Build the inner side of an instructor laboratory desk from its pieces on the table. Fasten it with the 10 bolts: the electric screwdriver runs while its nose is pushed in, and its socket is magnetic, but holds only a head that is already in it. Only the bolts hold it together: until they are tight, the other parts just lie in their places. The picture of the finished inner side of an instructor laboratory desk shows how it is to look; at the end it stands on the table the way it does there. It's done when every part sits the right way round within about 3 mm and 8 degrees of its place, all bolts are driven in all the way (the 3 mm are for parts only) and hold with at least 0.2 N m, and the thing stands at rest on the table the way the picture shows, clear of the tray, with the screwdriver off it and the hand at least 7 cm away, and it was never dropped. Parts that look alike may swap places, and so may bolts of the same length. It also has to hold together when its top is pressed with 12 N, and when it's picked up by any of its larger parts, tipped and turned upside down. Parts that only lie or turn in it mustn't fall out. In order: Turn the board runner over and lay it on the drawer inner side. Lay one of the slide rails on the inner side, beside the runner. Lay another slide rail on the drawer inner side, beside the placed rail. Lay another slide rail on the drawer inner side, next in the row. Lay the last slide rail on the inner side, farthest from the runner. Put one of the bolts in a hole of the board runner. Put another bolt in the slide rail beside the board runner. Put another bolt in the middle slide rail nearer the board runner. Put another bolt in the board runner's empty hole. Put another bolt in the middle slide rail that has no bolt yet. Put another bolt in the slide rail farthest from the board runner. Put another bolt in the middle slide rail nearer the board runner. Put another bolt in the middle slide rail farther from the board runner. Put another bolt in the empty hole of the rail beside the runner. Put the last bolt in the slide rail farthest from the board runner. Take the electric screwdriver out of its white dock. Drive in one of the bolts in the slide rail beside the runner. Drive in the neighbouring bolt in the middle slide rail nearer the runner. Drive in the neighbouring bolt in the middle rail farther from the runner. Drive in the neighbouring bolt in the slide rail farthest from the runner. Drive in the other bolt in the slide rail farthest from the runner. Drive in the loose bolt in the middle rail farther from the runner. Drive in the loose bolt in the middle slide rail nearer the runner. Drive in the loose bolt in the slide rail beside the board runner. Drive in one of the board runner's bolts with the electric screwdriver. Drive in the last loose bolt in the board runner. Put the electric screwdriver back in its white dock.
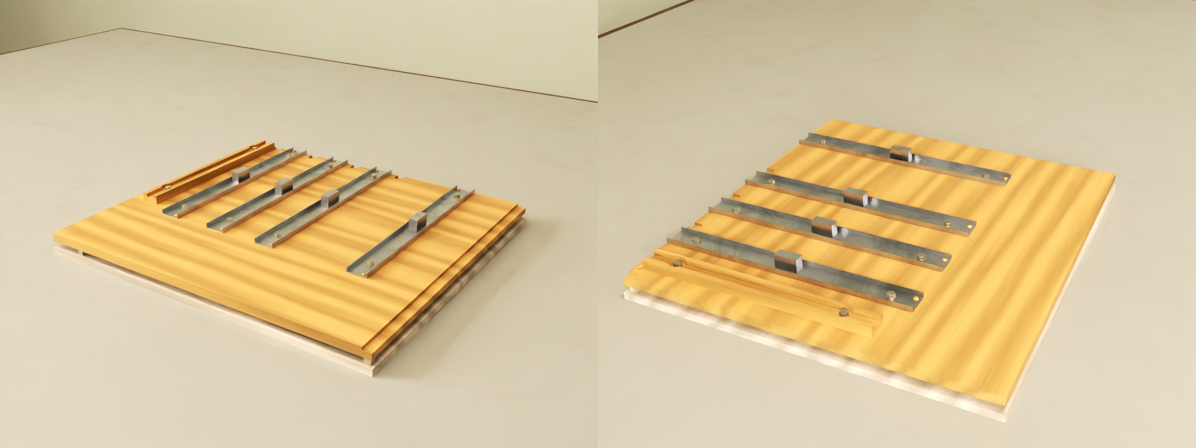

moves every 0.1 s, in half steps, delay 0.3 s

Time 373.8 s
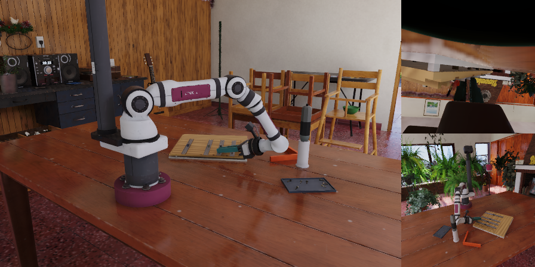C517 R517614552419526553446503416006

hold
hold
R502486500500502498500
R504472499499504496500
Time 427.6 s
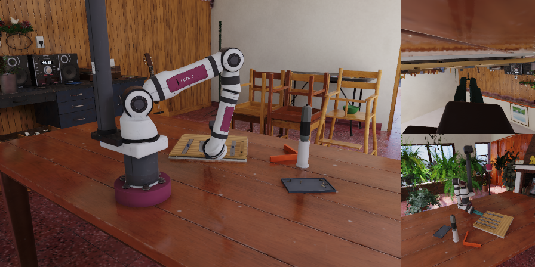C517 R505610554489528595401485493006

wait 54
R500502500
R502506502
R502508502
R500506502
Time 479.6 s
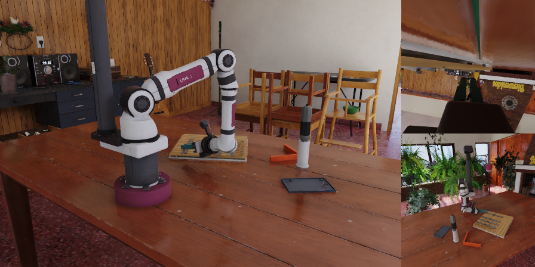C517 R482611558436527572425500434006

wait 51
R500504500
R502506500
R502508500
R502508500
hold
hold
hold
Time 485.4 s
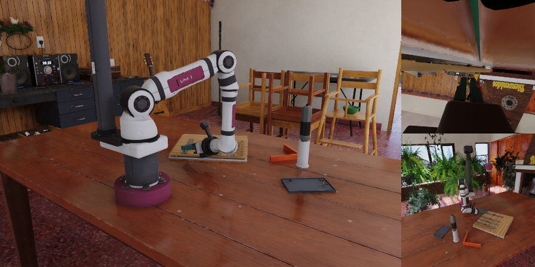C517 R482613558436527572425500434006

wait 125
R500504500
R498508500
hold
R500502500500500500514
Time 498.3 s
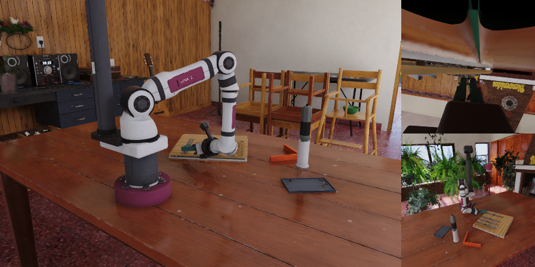C517 R482613558436527572425500434006

R500500500500500500510
hold
R500500500
R500498500
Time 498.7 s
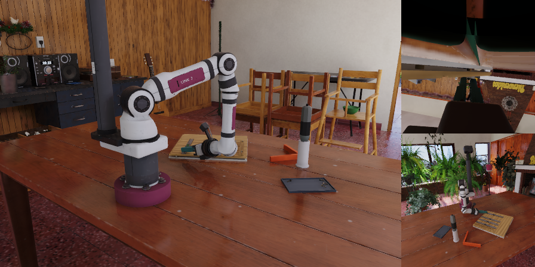C517 R482614558436527572425500434006

R504484499
R511470495498498496500
R534474480491494491500
R558486462484492486500
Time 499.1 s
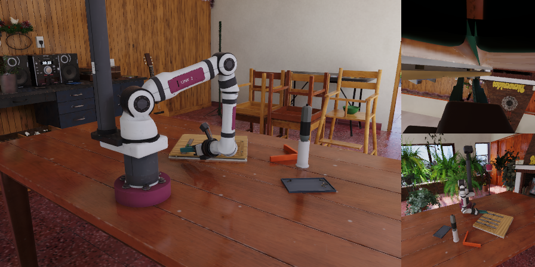C517 R482614558436527572425500434016

R581494452479490480500
R594500446477488477500
R597504441475486475500
R597504439474486473500
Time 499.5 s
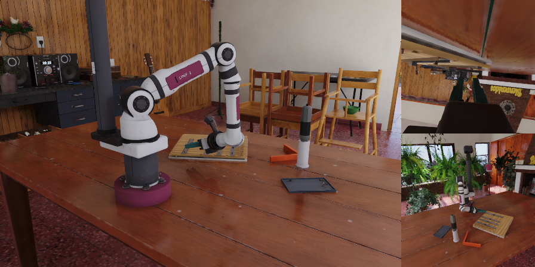C517 R489609553436536568427501432016

R595504438474486473500
R597504435476486471500
R599504439478486471500
R601504441478486471500
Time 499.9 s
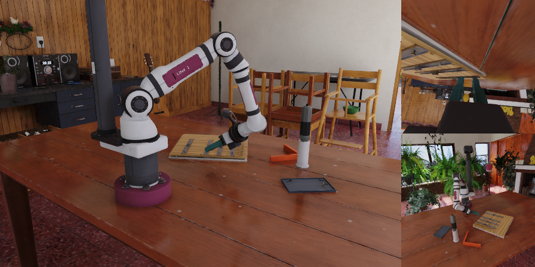C517 R509609541439557555434501425016

R602506443478488471500
R601508441478488469500
R597506439478486469500
R595504438480486468500
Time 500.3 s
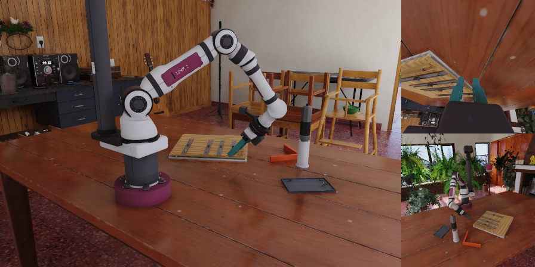C517 R530610528448576538442501419016

R599506439482486466500
R603506441482486466500
R606504442482486466500
R606502442482488466500
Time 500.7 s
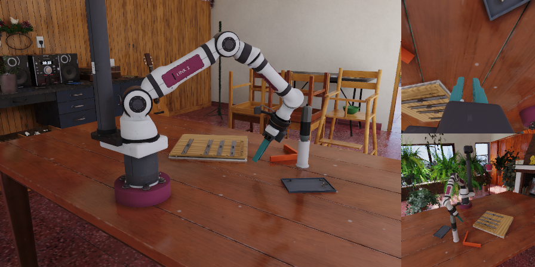C517 R551611515463590522450500414016

R605500440484488466500
R604500443486486466500
R596498448488488467500
R583500455488490471500
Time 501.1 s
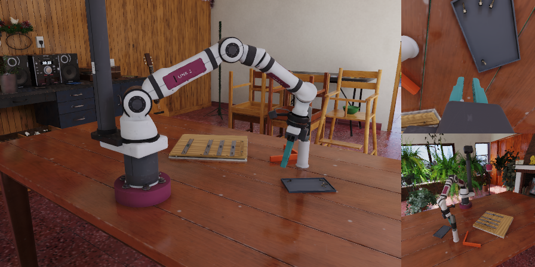C517 R570611504481598509457500410016

R555510471492492481500
R527518487497496488500
R509514495
hold
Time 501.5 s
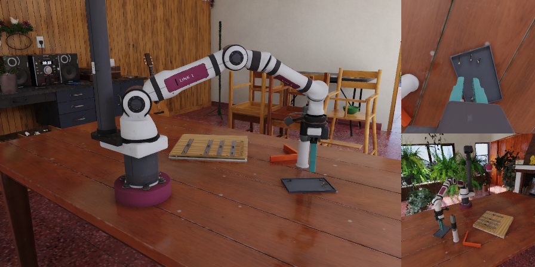C517 R592611492505600498466500406016

hold
hold
hold
hold
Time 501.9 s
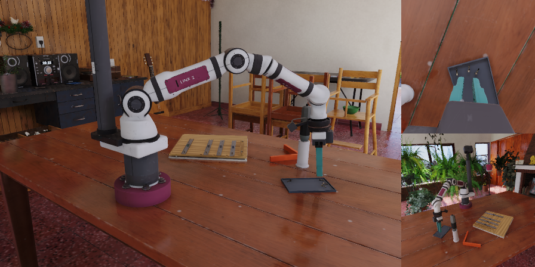C517 R595613490510599497468500405016

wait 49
R500504500500500500494
R494520503
R491534505500502500500
R492534503
R496528502
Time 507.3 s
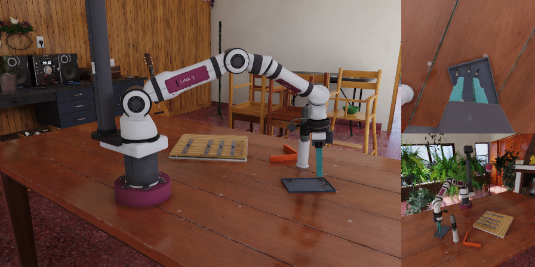C517 R595614490510599497468500405016

R504516499
R510504499
R510500497
R509500495
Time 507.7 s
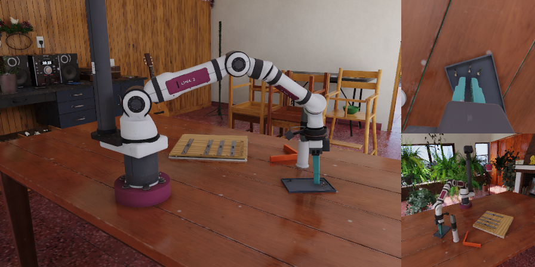C517 R594621490510599497467500406010

R511500495
R511500495
R506502497
R502504500
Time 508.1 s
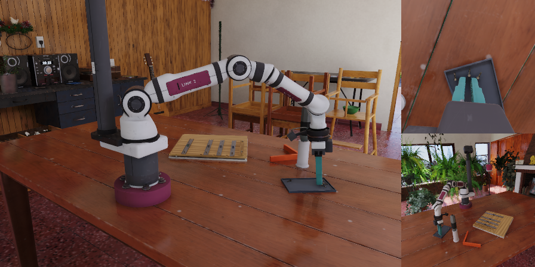C517 R596621490510599497467500406010

R500504500
R500502500500500500490
hold
hold
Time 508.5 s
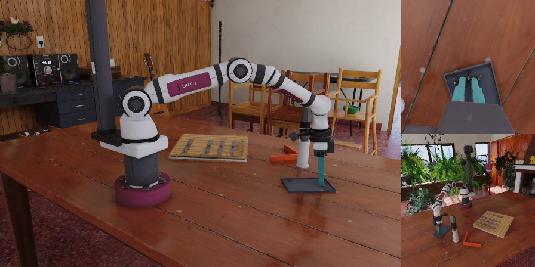C517 R597621489510599497467500406010

hold
hold
hold
hold
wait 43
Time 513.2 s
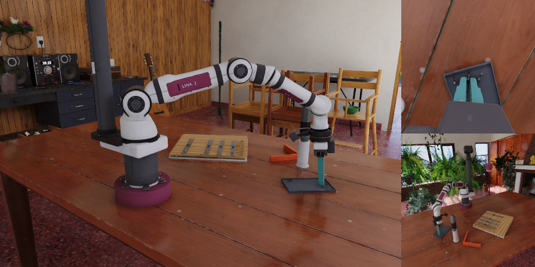C517 R597621489510599497467500406006

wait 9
R500498500
R497484504500502500500
R491468511501504504500
R477462527503510512500
R463466545506518517500
R444480566511526523500
R430494581516530528500
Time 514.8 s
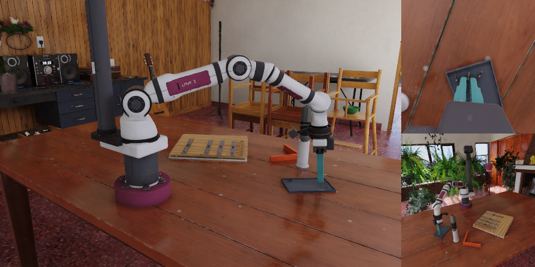C517 R596618490509600497465500406006

R424498586520532532500
R424496588522534531500
R427496592522534529500
R427498594524534527500
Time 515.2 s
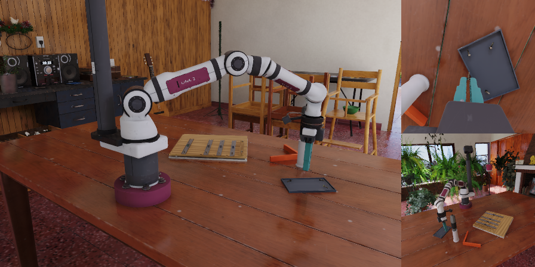C517 R586613503494600504450500413006

R429498592527534525500
R433494591529534523500
R435492591529534523500
R435492593529534521500
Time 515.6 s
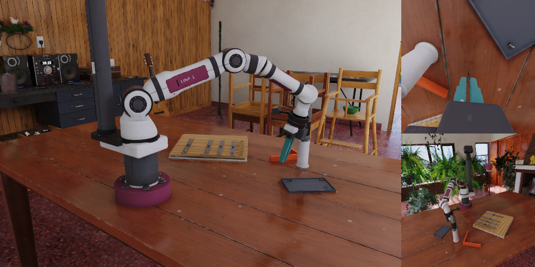C517 R570613522477595522430500428006

R436490597531532518500
R436490599532532516500
R440490596534534514500
R443492594534534514500
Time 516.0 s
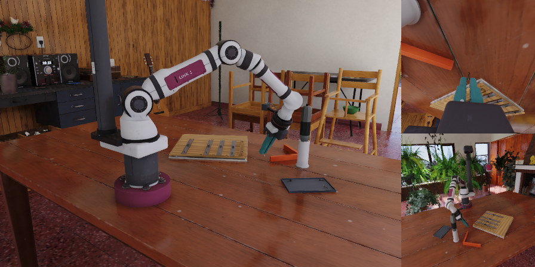C517 R557611541473584546415501448006

R445492590536534512500
R446490585535534508500
R448492585535534506500
R448494585535532504500
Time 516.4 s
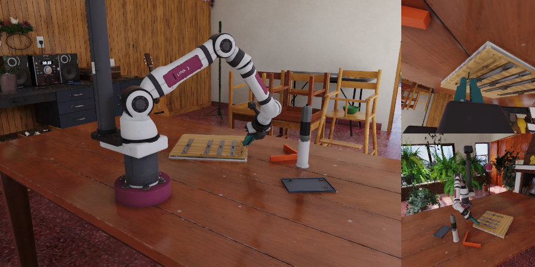C517 R543610562478568570405501470006

R450492581532532502500
R457494572528528500500
R468504550520520497500
R479514529514514498500
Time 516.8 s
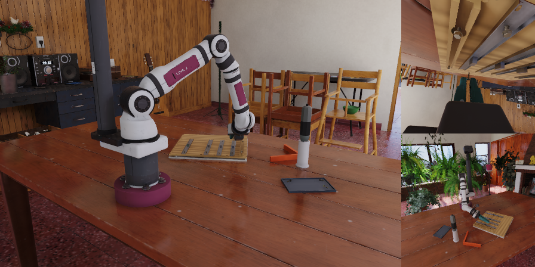C517 R532608581495547588400501494006

R488522516
R493522507
R496514502
hold
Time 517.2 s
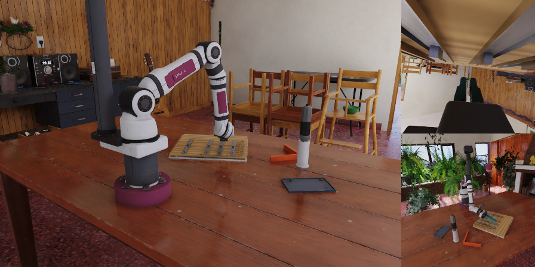C517 R525608592508534594400502508006

hold
hold
hold
hold
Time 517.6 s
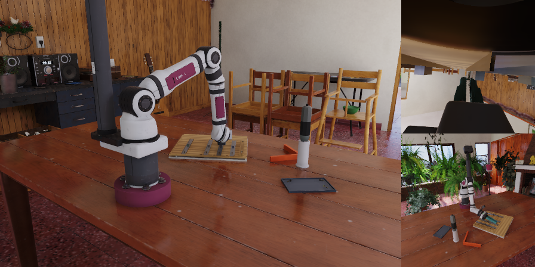C517 R524611593510532594401501510006

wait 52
R500502502
R498504502
R498506500
R498506500
R500506500
R500506500
hold
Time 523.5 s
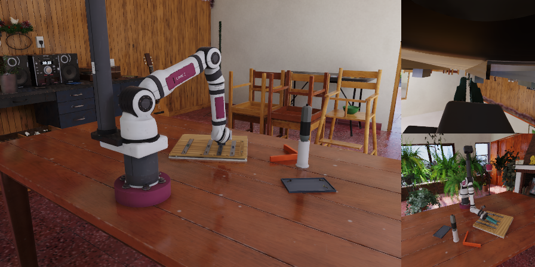C517 R524612593510532594401501510006

hold
hold
hold
hold
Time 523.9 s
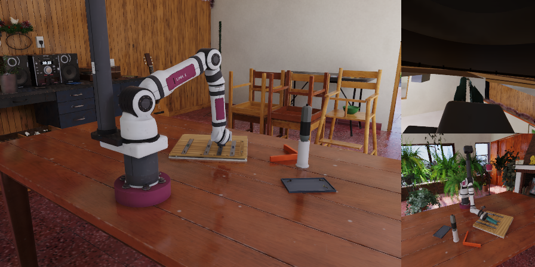C517 R524613594510532594401501510006

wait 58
R498504500
R496504501
R494504501500500500500
hold
hold
hold
hold
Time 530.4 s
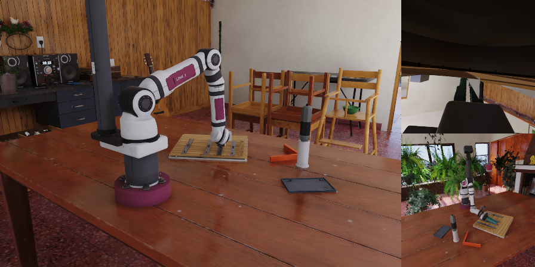C517 R524613594511531594401502511006

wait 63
R498504498
R498502496
hold
hold
R500502500
hold
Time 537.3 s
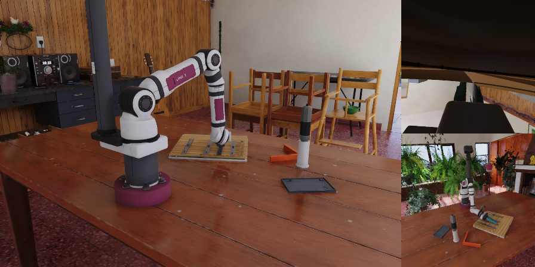C517 R523613593511531594401501511006

hold
hold
hold
hold
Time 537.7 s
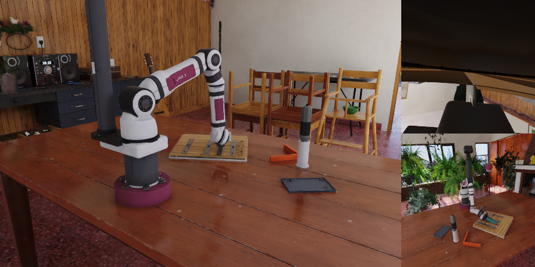C517 R523613593510532594401501510006

hold
hold
hold
hold
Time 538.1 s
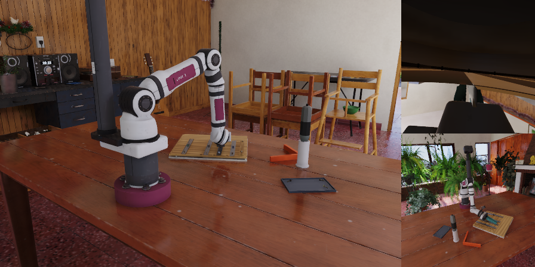C517 R523613593510532594401501510006

hold
hold
hold
hold
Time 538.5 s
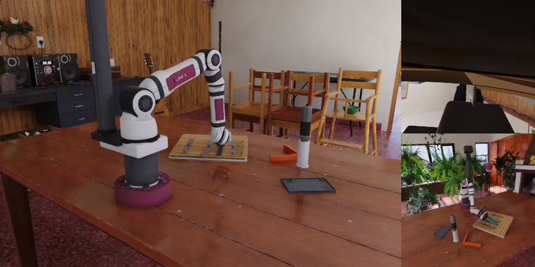C517 R523613593510532594401501510006

hold
hold
hold
hold
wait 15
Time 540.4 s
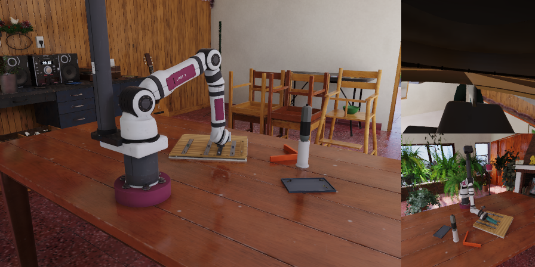C517 R523613593510532594401501510006

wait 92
R500502500
R500506500
R500508500
hold
R500502500500500500515
R500500500500500500510
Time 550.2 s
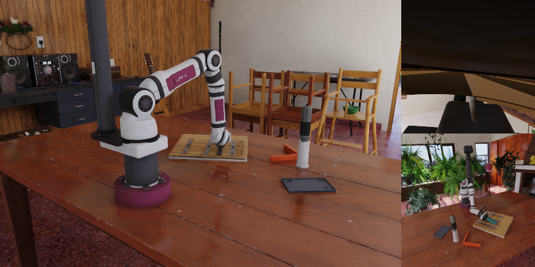C517 R523614593510532594401501510006

hold
hold
hold
hold
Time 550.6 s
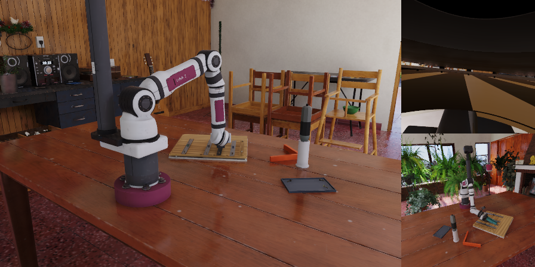C517 R523614593511532594401501511012

R500496500
R502480498498500500500
R509470489494498501500
R522472469488492502500
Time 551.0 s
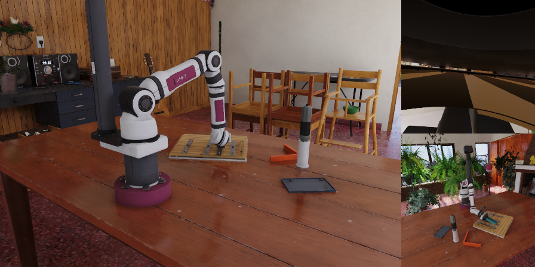C517 R523614593510532594401501510016

R538484447480484503500
R547498426472480502500
R553508413466478500500
R557510406466478498500
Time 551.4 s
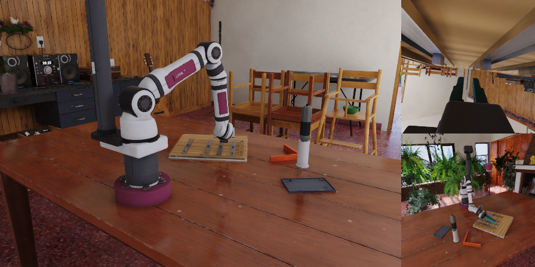C517 R526609589506538592400501506016

R559508406465478496500
R559504406463476495500
R561504406463476495500
R564502403465478492500
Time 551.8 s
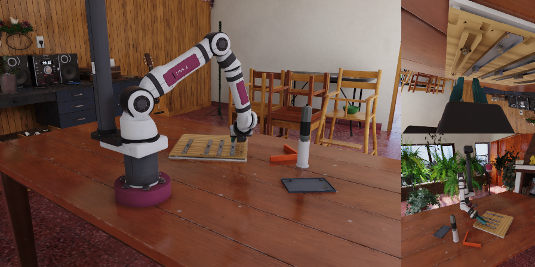C517 R537610570493558581400501490016

R564502401465478490500
R562504403465478490500
R563504405464478488500
R563506405464476486500
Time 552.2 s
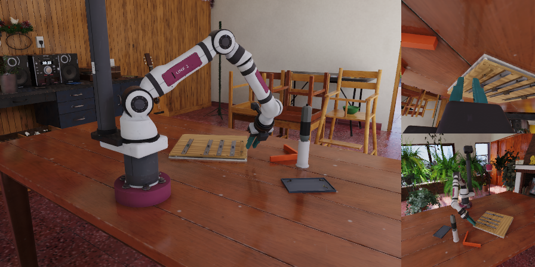C517 R550610550484576563404501473016

R562504403466476486500
R562504401468478484500
R562504403467478482500
R567504407467476482500
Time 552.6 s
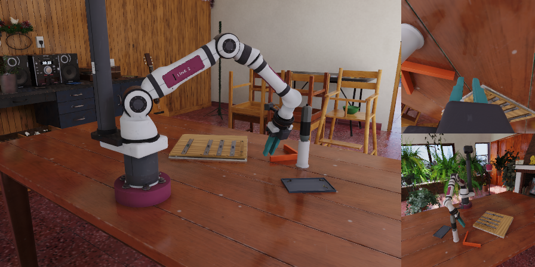C517 R564611530482590539410501457016

R571504408469476480500
R573502408471476477500
R571500408471478477500
R562498418475480479500
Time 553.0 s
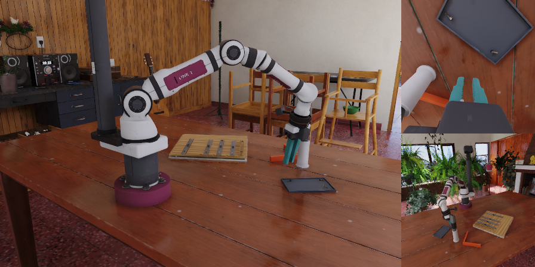C517 R577611509489598516418500443016

R552500431479482480500
R531512458486490488500
R514520480493496495500
hold
